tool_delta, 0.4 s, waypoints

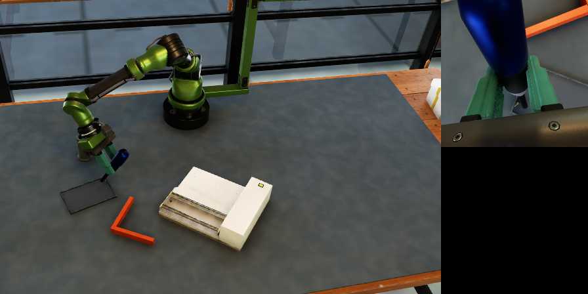R -239 1132 1118, 47 85 -25, -48 1 -88, 29. Camera 1243, 5 68 73, 100 -7 0

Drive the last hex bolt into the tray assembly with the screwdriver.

R513529530487466531471
